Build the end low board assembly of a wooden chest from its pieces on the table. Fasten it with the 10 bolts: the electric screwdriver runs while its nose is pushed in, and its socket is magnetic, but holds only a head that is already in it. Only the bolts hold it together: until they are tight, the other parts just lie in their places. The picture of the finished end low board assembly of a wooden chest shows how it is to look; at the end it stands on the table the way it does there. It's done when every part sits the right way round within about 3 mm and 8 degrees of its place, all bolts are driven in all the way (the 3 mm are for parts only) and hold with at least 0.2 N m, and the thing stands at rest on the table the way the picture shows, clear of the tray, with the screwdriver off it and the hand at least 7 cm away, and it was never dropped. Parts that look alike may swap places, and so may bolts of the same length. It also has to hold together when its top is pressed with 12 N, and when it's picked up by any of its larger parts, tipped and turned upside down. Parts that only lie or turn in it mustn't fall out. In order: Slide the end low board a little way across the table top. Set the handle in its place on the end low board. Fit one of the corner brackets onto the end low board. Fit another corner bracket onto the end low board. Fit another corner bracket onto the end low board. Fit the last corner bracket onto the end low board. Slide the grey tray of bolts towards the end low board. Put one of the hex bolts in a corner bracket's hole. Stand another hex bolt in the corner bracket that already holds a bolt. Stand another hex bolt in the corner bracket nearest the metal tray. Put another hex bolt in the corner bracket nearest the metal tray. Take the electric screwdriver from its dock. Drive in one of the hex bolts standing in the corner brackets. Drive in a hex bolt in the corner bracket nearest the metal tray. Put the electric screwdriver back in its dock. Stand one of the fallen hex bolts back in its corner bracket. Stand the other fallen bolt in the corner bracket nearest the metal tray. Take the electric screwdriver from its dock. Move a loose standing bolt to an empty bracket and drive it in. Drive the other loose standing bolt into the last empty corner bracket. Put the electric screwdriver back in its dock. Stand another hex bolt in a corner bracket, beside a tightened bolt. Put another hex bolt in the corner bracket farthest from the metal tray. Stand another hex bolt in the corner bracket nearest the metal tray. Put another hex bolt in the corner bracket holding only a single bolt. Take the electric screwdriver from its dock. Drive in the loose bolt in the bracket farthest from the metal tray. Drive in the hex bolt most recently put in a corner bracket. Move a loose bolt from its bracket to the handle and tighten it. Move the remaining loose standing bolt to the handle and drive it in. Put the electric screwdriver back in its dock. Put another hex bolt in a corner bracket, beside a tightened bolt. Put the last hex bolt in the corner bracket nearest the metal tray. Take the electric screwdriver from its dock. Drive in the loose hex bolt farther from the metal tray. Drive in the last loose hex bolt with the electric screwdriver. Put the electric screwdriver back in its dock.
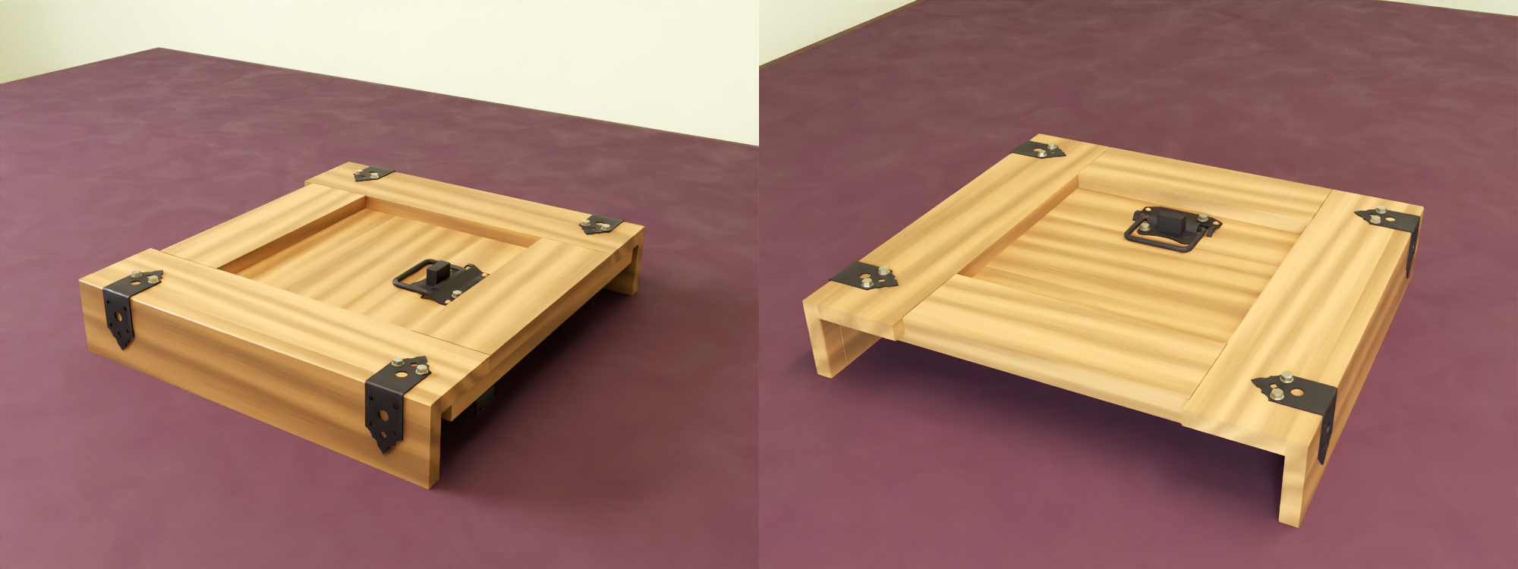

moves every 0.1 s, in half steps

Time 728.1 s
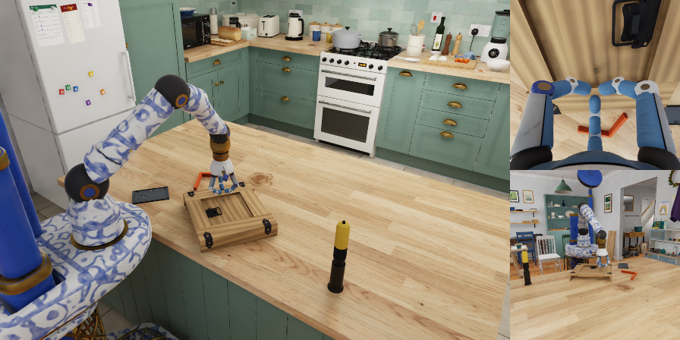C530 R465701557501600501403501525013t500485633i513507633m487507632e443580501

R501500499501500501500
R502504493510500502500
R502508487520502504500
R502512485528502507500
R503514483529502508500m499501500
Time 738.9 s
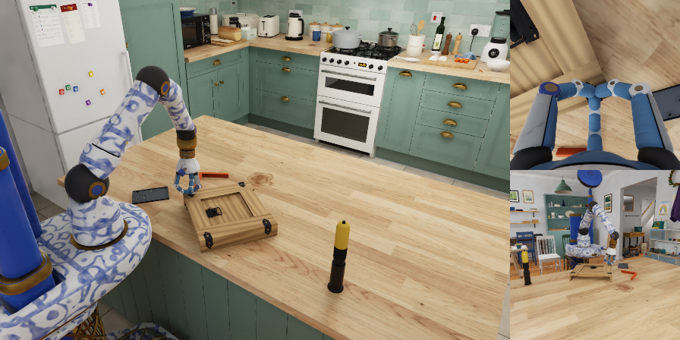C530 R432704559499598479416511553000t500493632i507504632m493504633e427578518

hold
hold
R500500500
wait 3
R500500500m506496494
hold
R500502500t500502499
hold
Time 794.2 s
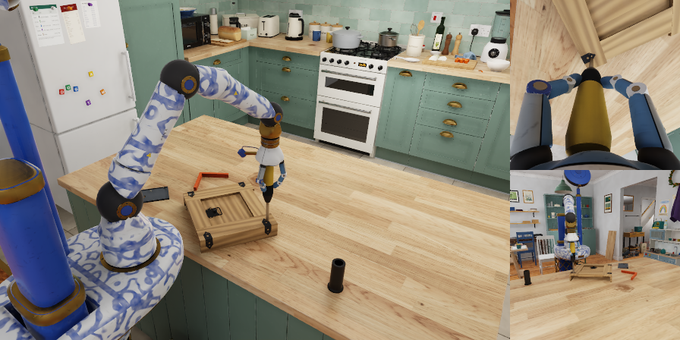C530 R514669522499600502553499585029t500470646i516508646m484509646e456564474

R500506500i471477475
hold
hold
hold
hold
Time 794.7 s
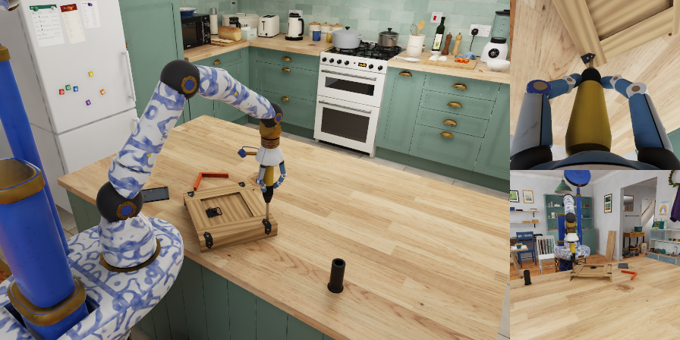C530 R514669522499600502553499585029t500470646i516508646m484510646e456564474

hold
hold
R497506500i466480475m525472475
Ri465481474
hold
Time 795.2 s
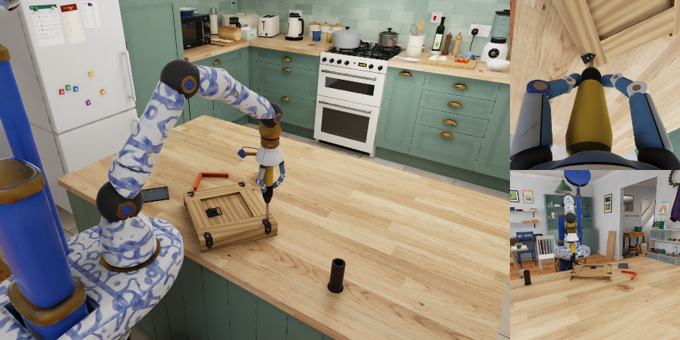C530 R514669522499600502553499585029t500470646i518507646m486510646e456564474

Rm526472474
hold
R500504500
Ri468479475e497502511
hold
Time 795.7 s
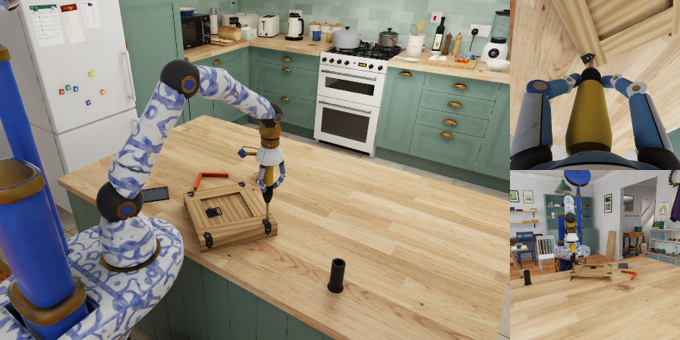C530 R513669522499600502553499585029t500470646i517508646m485510646e455564474

hold
hold
hold
hold
hold
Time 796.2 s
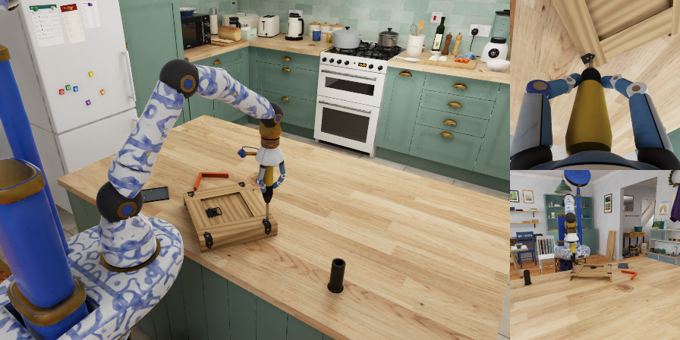C530 R513669522499600502553499585029t500470646i516508646m484510646e455564475

hold
hold
hold
hold
Rm527472474
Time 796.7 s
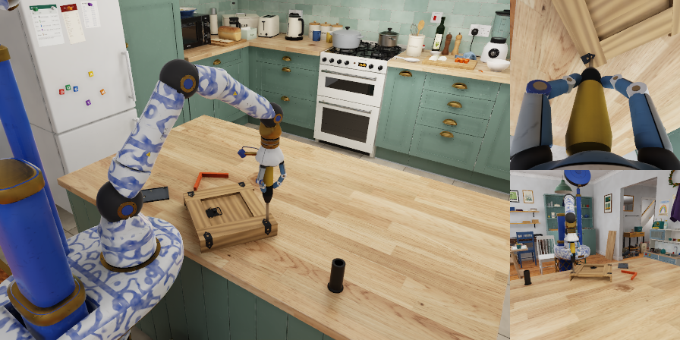C530 R513669522499600502553499585029t500470646i516508646m484510646e455564475

hold
hold
hold
hold
hold
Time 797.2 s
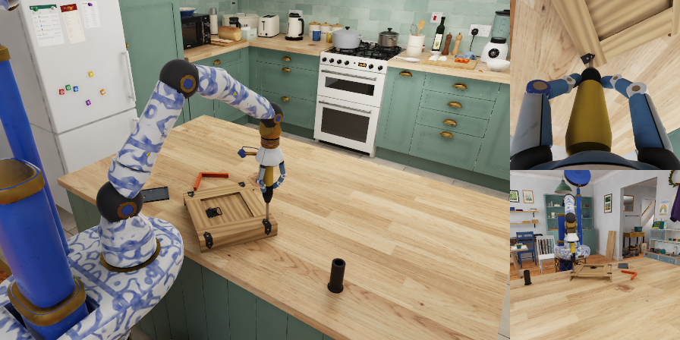C530 R513669522499600502553499585029t500470646i516508646m484509646e455564475

hold
hold
hold
hold
hold
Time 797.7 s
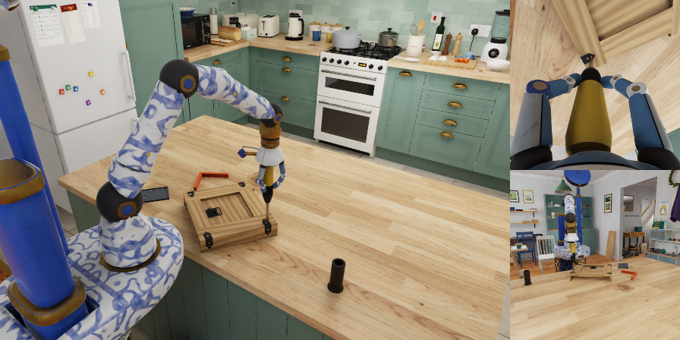C530 R513669522499600502553499585029t500470646i516508646m484509646e455564475

hold
hold
hold
hold
hold
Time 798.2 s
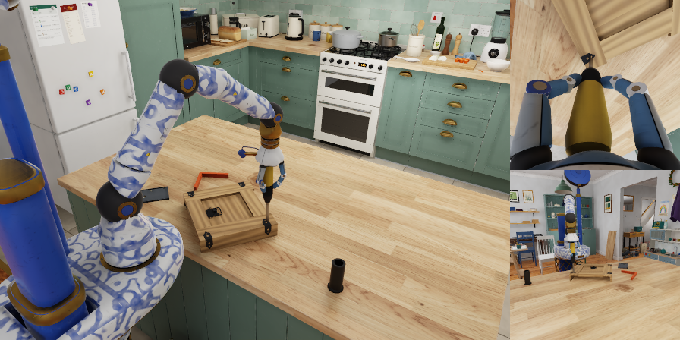C530 R513669522499600502553499585029t500470646i516508646m484509646e455564475

Ri469479475
Rm527472475
hold
R499502499
R499498499
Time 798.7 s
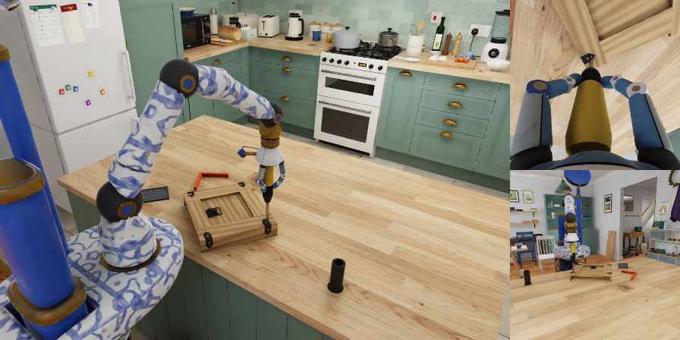C530 R513669522499600502553499585029t500470646i516508646m484509646e455564475

R497494500
R500492500m527472474
R500488500
R500484500
R500480500
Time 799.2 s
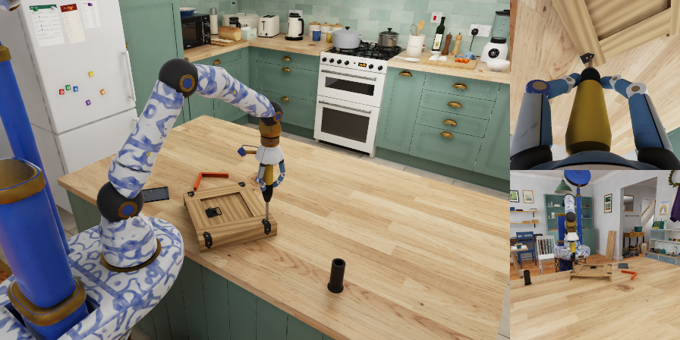C530 R513668522499600502553499585029t500469646i515508646m483508646e454564474

R500480500
R496480501
R490482504
R478484512
R457488524
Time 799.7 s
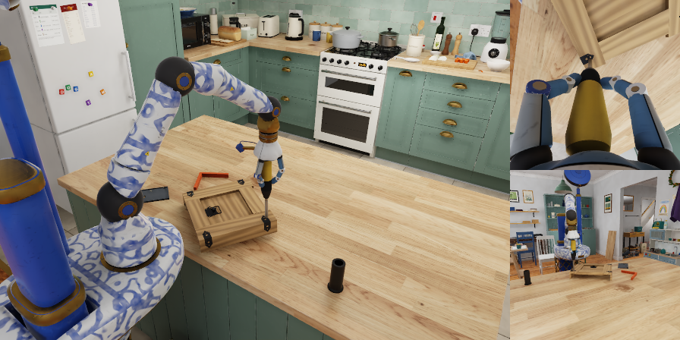C530 R512664523499600502553499585029t500469646i514508646m482508646e452562474

R432492536
R416494545i471478475m529475475
R413496551i472478476m530475474
R410498553
R408498553i473477476
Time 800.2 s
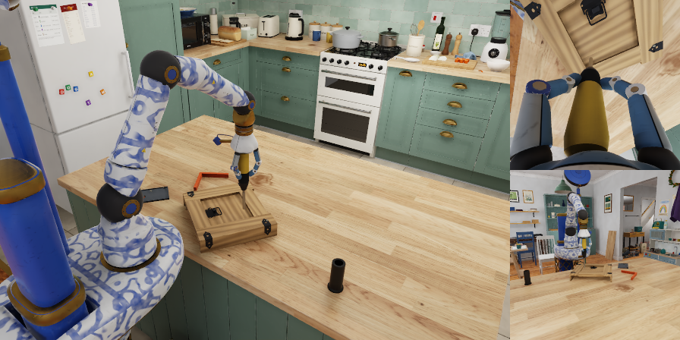C530 R490663535499600502553499585029t500469646i513509646m481507646e443559476

R406498552m531475474
R403498552
R406498552m531476474
R406498552
R406498552
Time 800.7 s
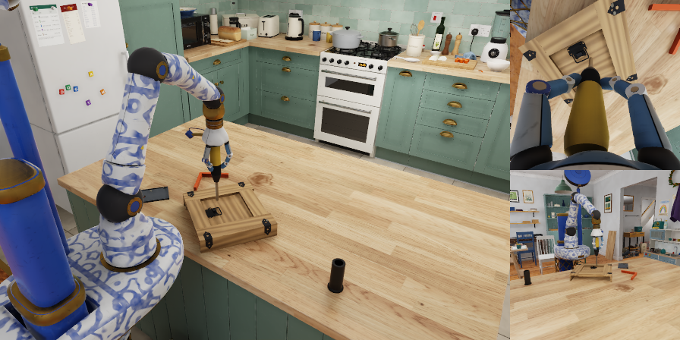C530 R465664550499600502553499585029t500469646i514508646m481507646e434558480

R410496551i474476476
R413496551
R422496545
R438498533
R460498521m532477474
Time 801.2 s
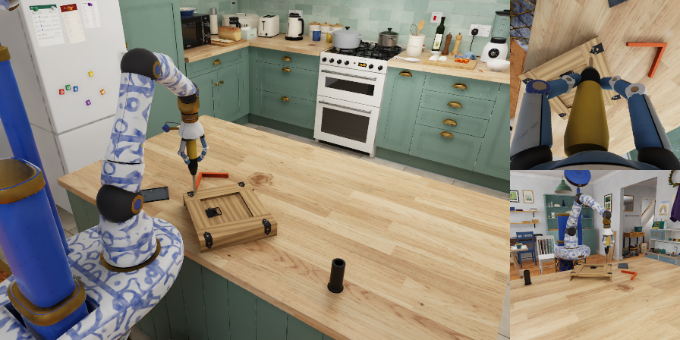C530 R445664561499600502553499585029t500469646i514508646m481507646e429560486

hold
R497496503
Ri474476476
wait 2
Rm532477473
hold
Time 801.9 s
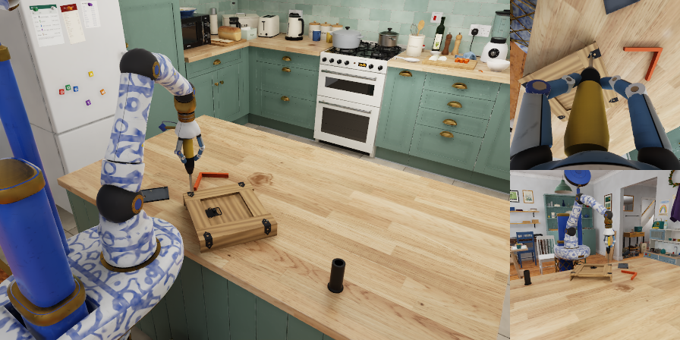C530 R441664563499600502553499585029t500469646i514508646m482508646e428560487

Ri474475476
hold
hold
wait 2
Rm532478473
R502498493503500503500i474475476
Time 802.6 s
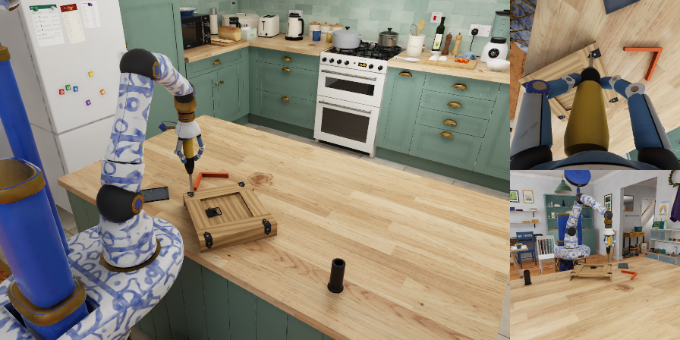C530 R441664563499600502553499585029t500469646i515508646m482508646e428560487

R505502485508500506500
R508502479512500510500
R509500478514500512500
R508502479512500510500
R505502485511500509500
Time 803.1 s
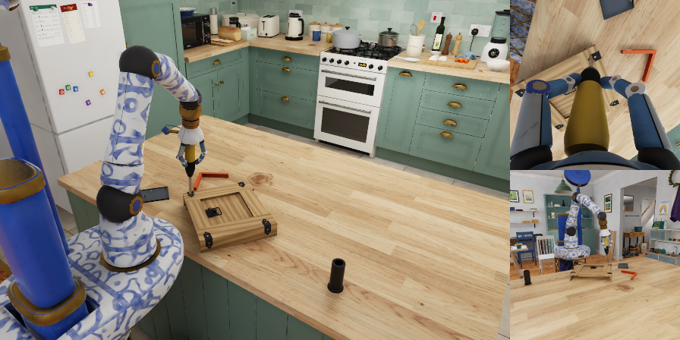C530 R443665559490599513553494584029t500469646i515508646m483508646e430557480

R502502490505502506500i474475476
R502504496
R500504500
hold
hold
hold
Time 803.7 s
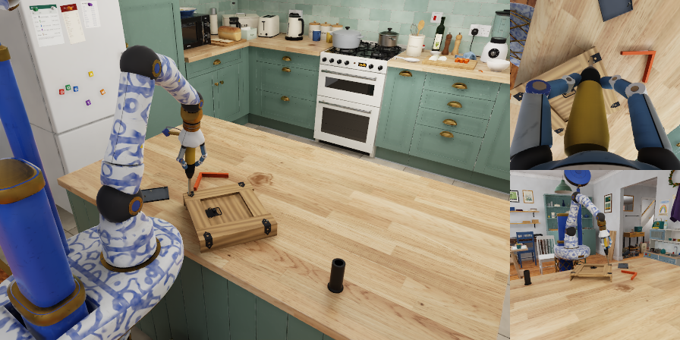C530 R443666558488598515554494584029t500469646i515508646m483508646e431557479

hold
hold
Rm532478473
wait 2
Ri474475476
R500496497
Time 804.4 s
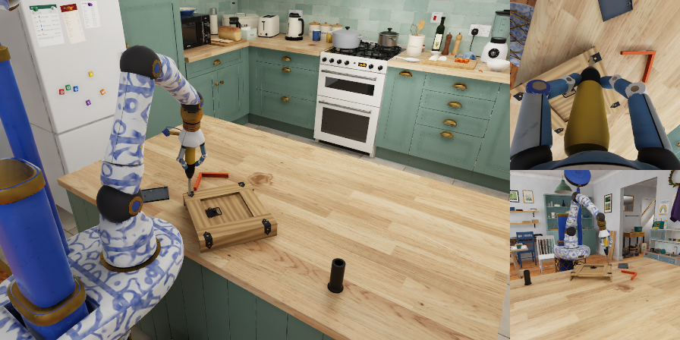C530 R443666558488598515554494584029t500469646i515507646m483509646e431557479

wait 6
Rm531477473
hold
R500498500
hold
R499500499
R499500499
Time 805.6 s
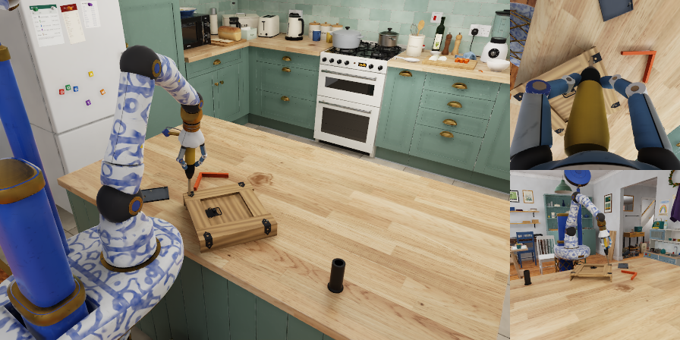C530 R443667558488598515554494584029t500469646i516507646m483509646e431557479

R499500501
R500502500
R501496499
hold
hold
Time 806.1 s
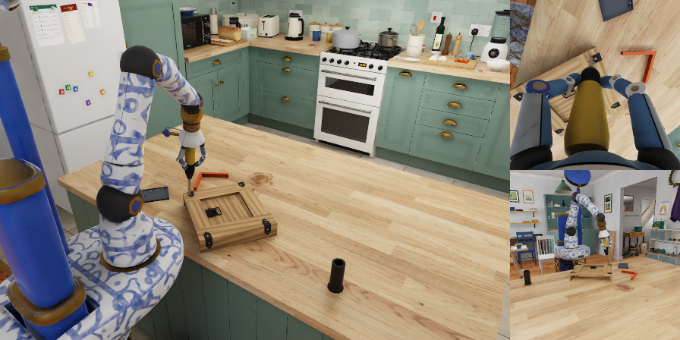C530 R443667558488598515554494584029t500469646i516507646m483509646e431557479

hold
hold
hold
hold
R499496501501490499500
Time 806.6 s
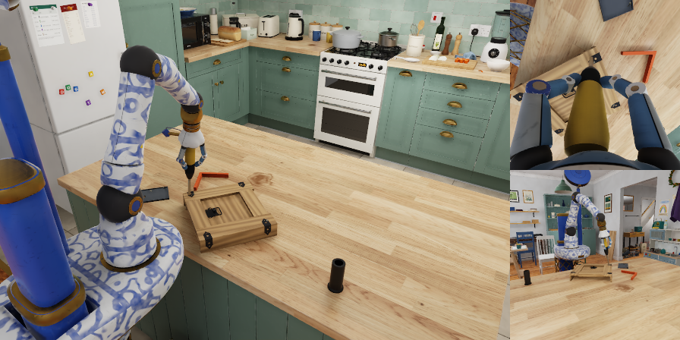C530 R443667558488598515554494584029t500469646i516507646m483509646e431557479

R497498503503474497500
R496498501504464496500
R494498500504462496500
R494498497504462496500
R497500497506462495500
